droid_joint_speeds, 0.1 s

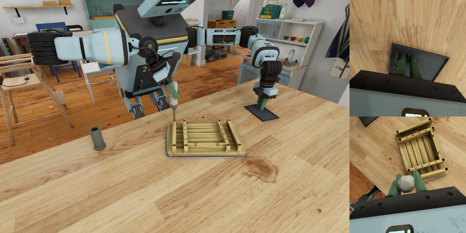R joints 143 50 -101 130 87 -59 33, 460 -111 176, 33 40 -86, 78 -63 0, 30. L joints 128 50 -111 86 -85 74 -70, 573 345 15, 0 0 -100, 97 -25 0, 12. Torso joints 322. Base. Camera 1020 -490 506, -70 46 -55, 56 83 -1

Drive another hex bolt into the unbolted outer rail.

[0.00, 0.00, 0.00, 0.00, 0.00, 0.00, 0.00, 1.00, 0.00, 0.00, 0.00, 0.00, 0.00, 0.00, 0.00, 0.89, 0.000, 0.000, 0.000, 0.00]
